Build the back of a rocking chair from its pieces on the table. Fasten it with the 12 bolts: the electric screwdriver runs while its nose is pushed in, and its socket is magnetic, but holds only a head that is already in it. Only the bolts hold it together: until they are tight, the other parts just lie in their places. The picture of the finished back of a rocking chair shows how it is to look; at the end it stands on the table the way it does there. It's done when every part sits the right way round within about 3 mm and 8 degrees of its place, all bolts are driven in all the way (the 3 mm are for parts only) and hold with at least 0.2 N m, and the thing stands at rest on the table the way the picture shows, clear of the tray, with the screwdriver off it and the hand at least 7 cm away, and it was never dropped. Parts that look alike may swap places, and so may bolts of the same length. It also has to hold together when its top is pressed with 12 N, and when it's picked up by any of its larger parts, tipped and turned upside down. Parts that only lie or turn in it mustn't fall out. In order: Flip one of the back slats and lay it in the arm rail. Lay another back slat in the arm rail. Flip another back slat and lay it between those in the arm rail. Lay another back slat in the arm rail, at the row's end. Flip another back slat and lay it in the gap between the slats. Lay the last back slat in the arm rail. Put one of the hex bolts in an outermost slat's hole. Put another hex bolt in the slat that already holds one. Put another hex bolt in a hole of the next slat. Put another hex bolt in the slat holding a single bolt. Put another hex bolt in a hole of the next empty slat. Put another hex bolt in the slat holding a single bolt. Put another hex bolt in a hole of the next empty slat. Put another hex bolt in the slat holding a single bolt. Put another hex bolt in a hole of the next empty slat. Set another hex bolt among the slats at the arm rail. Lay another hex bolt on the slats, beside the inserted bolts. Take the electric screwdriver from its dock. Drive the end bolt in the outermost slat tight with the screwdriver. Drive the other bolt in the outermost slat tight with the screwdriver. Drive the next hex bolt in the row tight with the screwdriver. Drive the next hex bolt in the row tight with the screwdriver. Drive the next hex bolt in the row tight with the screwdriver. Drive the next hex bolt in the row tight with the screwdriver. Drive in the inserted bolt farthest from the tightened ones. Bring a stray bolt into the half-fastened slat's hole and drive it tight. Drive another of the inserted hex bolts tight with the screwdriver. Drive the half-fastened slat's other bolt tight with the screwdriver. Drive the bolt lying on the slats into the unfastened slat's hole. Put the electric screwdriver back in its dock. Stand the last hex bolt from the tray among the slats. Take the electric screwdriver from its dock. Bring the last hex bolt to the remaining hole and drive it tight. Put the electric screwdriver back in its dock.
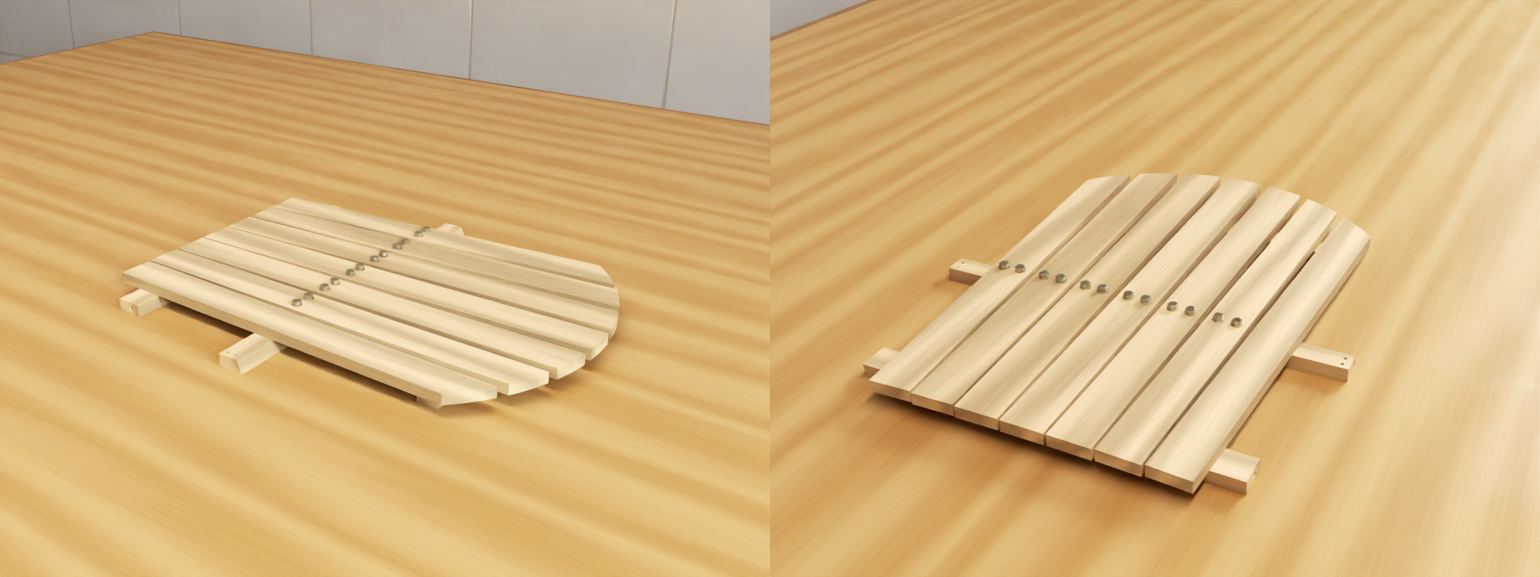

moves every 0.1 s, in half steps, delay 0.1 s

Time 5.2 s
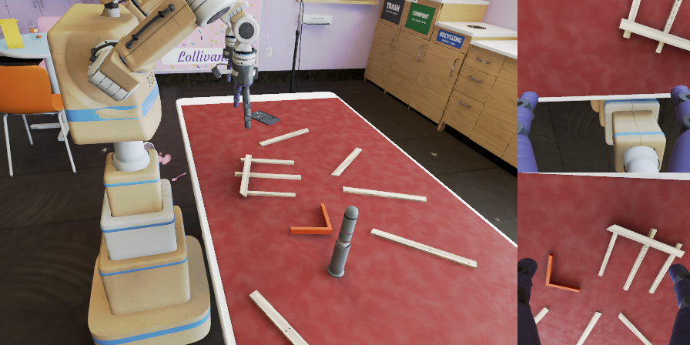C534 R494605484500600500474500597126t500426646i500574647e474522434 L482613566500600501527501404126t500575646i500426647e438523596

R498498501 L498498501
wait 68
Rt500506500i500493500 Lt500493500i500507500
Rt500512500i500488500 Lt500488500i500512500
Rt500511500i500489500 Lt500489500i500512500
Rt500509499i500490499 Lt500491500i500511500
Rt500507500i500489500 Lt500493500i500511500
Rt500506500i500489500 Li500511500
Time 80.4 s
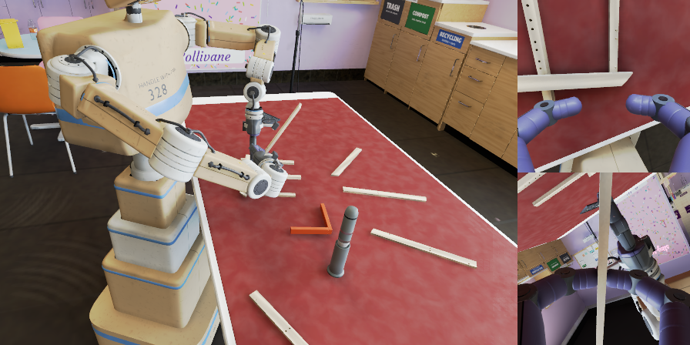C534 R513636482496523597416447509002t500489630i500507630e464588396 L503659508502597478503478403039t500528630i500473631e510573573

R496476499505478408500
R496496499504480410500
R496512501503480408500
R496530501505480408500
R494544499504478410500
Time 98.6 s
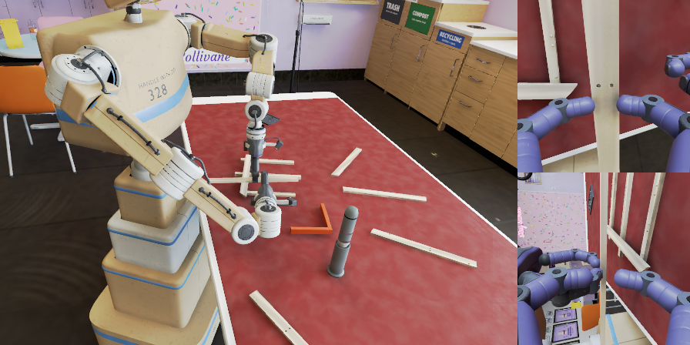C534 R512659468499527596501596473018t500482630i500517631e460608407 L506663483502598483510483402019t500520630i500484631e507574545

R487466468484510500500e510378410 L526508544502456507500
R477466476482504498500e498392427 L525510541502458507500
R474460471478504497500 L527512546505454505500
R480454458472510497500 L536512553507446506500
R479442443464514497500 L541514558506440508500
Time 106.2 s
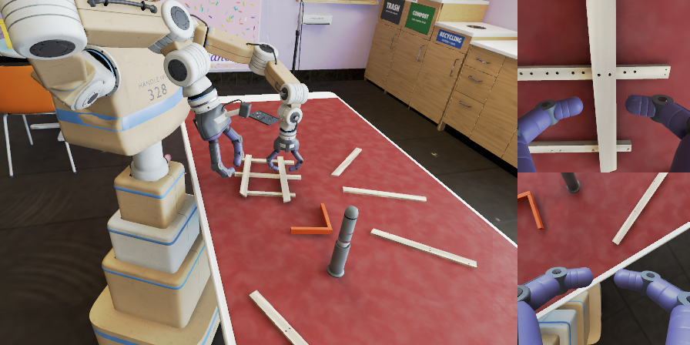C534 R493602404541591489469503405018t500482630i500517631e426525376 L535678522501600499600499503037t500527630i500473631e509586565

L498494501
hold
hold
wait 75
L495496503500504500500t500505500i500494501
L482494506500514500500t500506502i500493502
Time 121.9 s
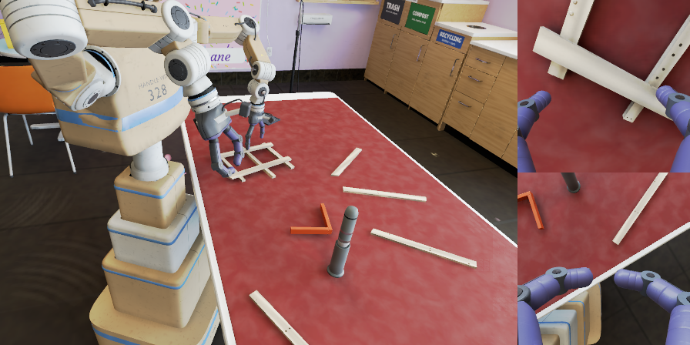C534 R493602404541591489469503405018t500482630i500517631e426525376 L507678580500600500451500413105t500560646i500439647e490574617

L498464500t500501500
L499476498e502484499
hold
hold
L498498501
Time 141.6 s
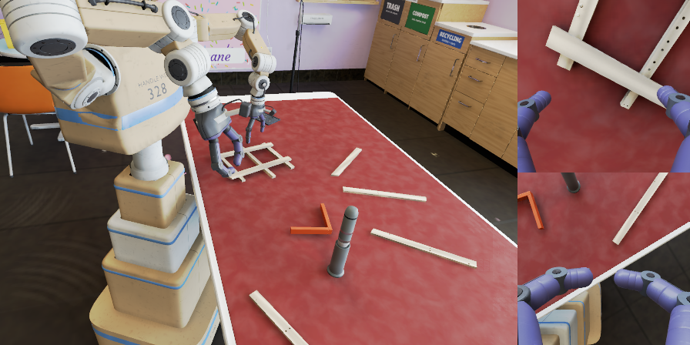C534 R493602404541591489469503405018t500482630i500517631e427525376 L507672579500600500451500413106t500561646i500439647e489570619

B506490463
B508486448
B509483440
B509483440
B508486447
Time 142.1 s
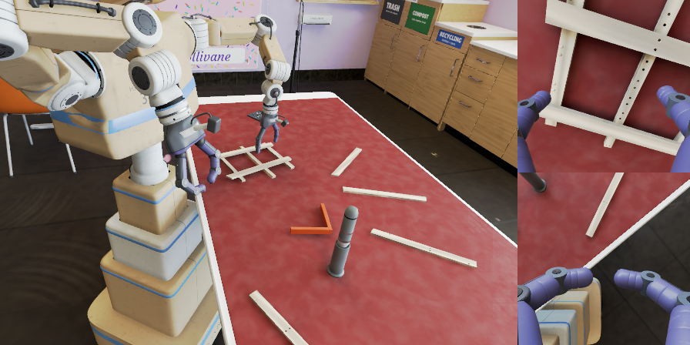C534 R478602385538591483454503411018t500482630i500517631e410525369 L520672555500600501437500422106t500561646i500439647e507570600

R497496503498500500500 B506490461
B504494479
B503497487
B505495477
B508491460
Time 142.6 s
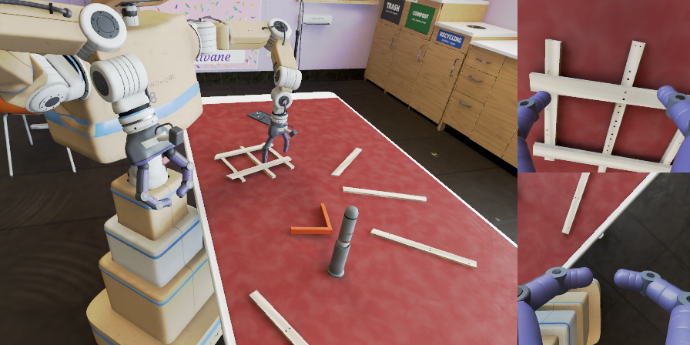C534 R466602374536590478444502417018t500482630i500517631e395525366 L527672539500600500429500429106t500561646i500439647e520570583

R497500495 B511488446
B513486440
B513486442
B511489450
B508492463
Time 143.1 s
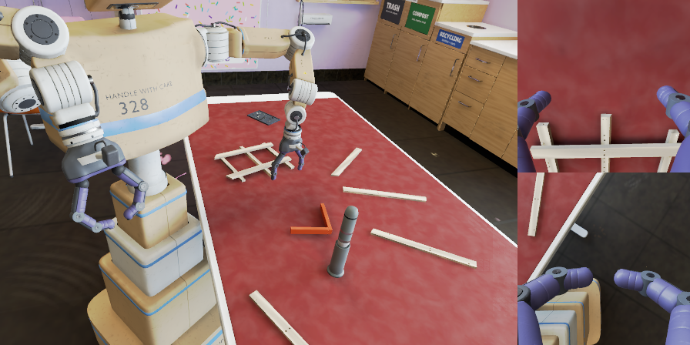C534 R444602357531591471429502430018t500482630i500517631e375525364 L537672507500600501417500444106t500561646i500439647e537570554

B504496482
hold
hold
hold
hold
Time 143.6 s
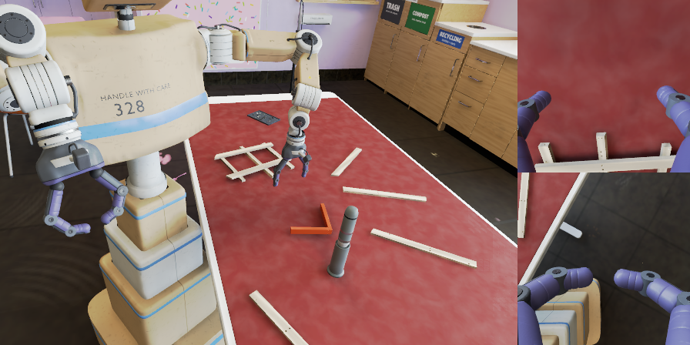C534 R439602355530590470426502433018t500482630i500517631e367525364 L538672500500600500414500449106t500561646i500439647e542570543

hold
hold
hold
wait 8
Li500501500
L504496501500490500500t500495500i500507501
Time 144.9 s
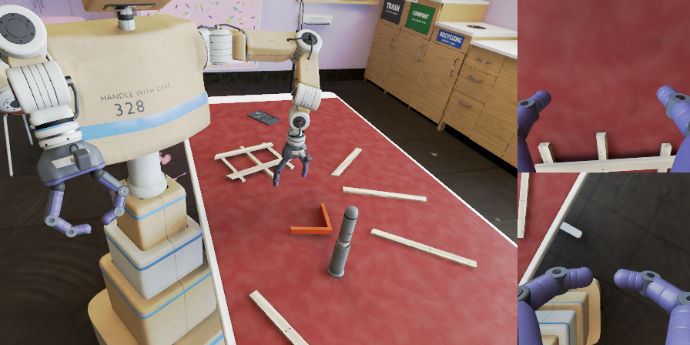C534 R439602355530591470426502433018t500482630i500517631e368525364 L538672500500600500414500448106t500561646i500439647e542570543

L510498502500478498500t500490501i500515502
L520500503499458498500t500484501i500523501
L530500505499440496500t500485501i500523500
L540500506497426495500t500486499i500520498
L544500507497414495500t500487498i500515497
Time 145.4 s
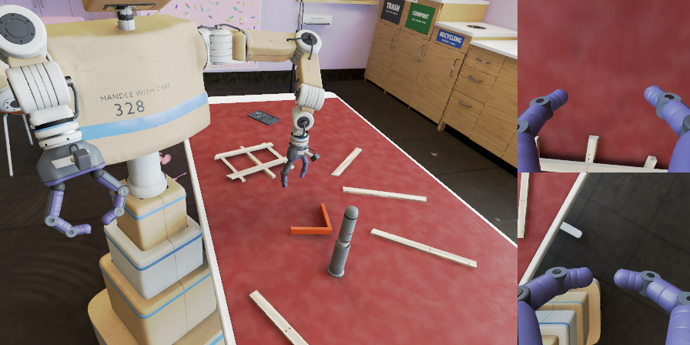C534 R439602355530591470426502433018t500482630i500517631e368525364 L542672500502600500432501426070t500546647i500460648e542571544

L546500505497412495500t500489498i500512497
L546498507496410493500t500491498
L544500507496410493500t500492497i500508497e500500498
L544500507493410494500t500495498i500504498
L546500505493412494500t500496498i500504498
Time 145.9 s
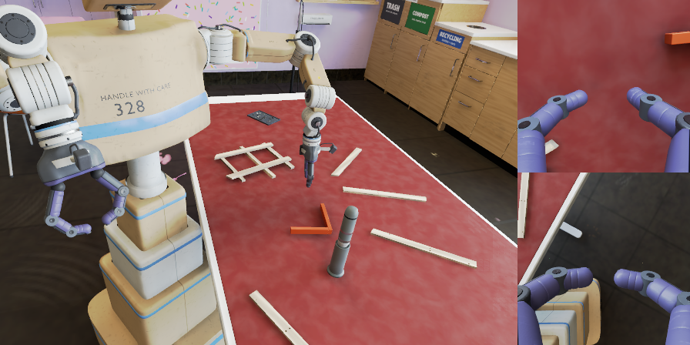C534 R439602355530591470426502433018t500482630i500517631e368525364 L554673502506600500499500400038t500531645i500476645e541572545

L546500505491410494500t500499498i500500498
L546500505491410496500t500499498i500501498
L545500509491412496500t500501498i500499498
L545500509489412495500t500499498i500501498
L548500508487412495500t500498498i500503498
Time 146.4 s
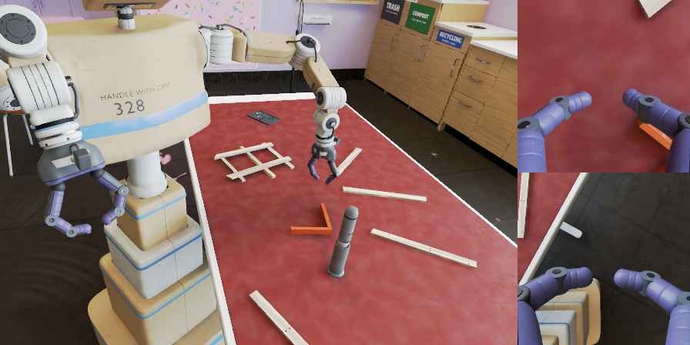C534 R439602355530591470426502433018t500482630i500517631e368524364 L568674503510599499578491439029t500526641i500481641e541574545

L548500508487410495500t500497498i500503498
L546498507487412495500t500510500i500492492e504506484
L546498507487410495500t500504494i500490492
L546498505484410496500t500502491i500491493
L546500505483410496500
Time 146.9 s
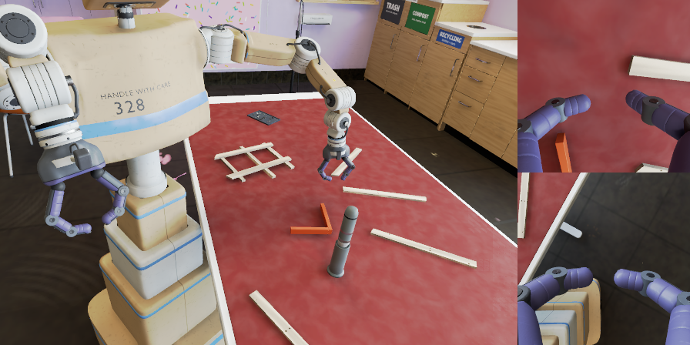C534 R439602355530591470426502433018t500482630i500517631e368524364 L582674505516599498597485516036t500531638i500478634e541576543

L548498506483412496500t500498495
L546498507483414496500
L544498507483412496500t500501500
L542498506483418496500t500500501
L536498505484430496500
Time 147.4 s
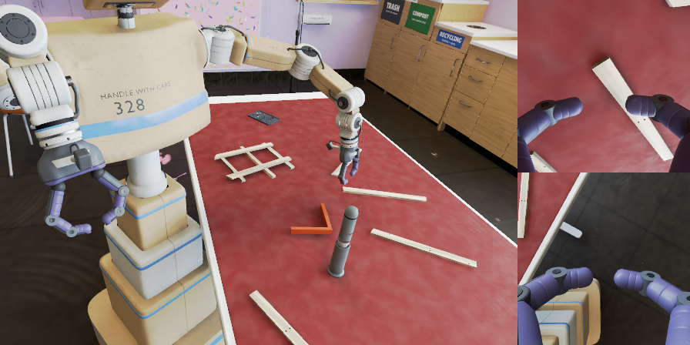C534 R439602355530591470426502433018t500482630i500517631e368524364 L595675507521598497553491584038t500528630i500473630e542580538

L526498504486448497500
L514496502492466498500
L506496501496482499500
hold
hold
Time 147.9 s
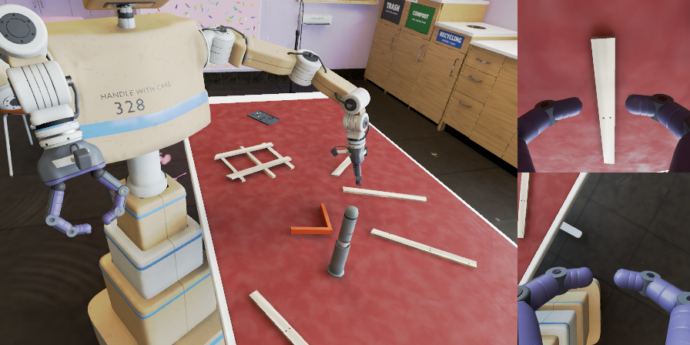C534 R439602355530591470426502433018t500482630i500517631e368524364 L602675508523597497513500599038t500527631i500473630e542583533

hold
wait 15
L496498499
L496506501
L494518500
L492532500
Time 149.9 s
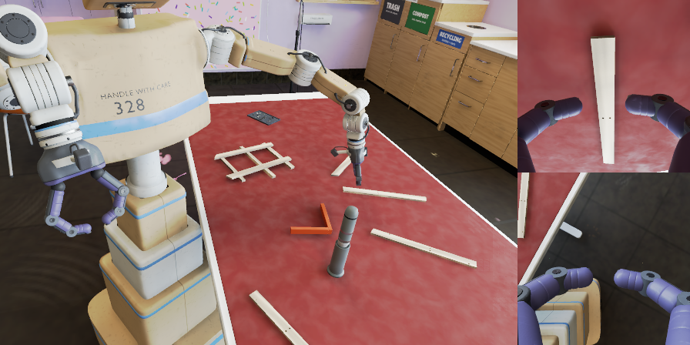C534 R439602355530591470426502433018t500482630i500517631e368524364 L602676508523597497513500599038t500527631i500473630e542584533

L491542502
L493542502e497524479
L494536500
L498522501
L498512501
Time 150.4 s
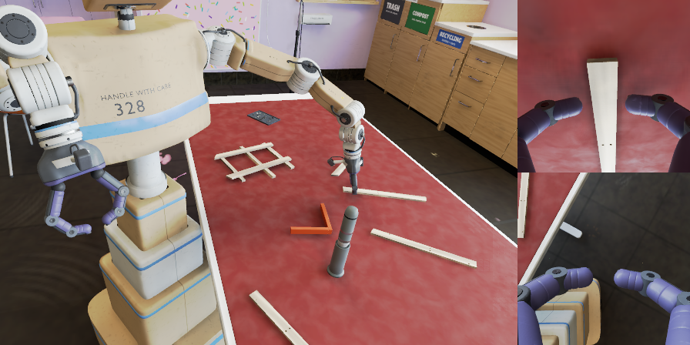C534 R439602355530591470426502433018t500482630i500517631e367525364 L601687508523597497513500599038t500527631i500473630e541589529

hold
hold
L496496501
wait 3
Lt500497499i500502500
Lt500495499i500505500
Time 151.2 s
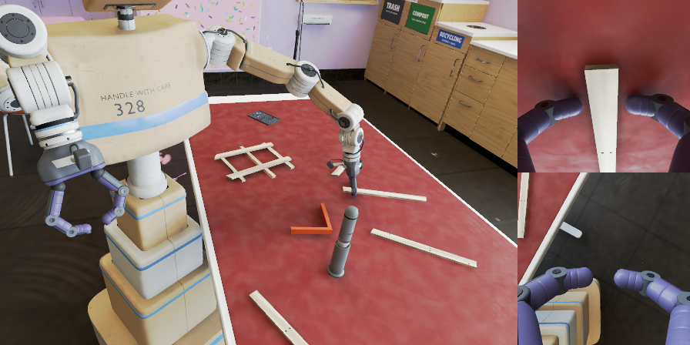C534 R439602355530591470426502433018t500482630i500517631e368525364 L601689509524597497513500599038t500527631i500473630e541591528

hold
Lt500497500i500505500
Lt500498500i500505500
Lt500498500i500505500
Lt500503500i500505500
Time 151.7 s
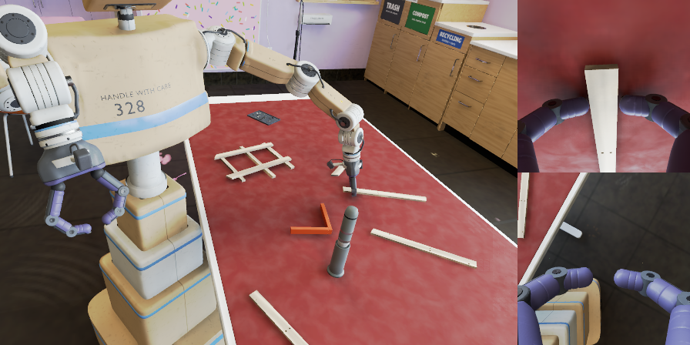C534 R439602355530591470426502433018t500482630i500517631e368525364 L601689509523597497513500599025t500522630i500480630e541591528

Li500505500
Li500505500
Li500505500
Li500505500
Lt500497500i500501500
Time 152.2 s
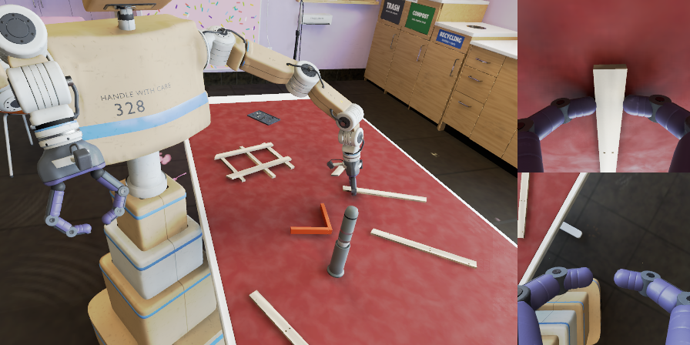C534 R439602355530591470426502433018t500482630i500517631e368525364 L601689509524597497513500599023t500525630i500486631e541591528

Lt500493498i500504497
Lt500490497i500508495
Lt500490496i500512493
Lt500492497
Lt500491497i500513493
L490496499
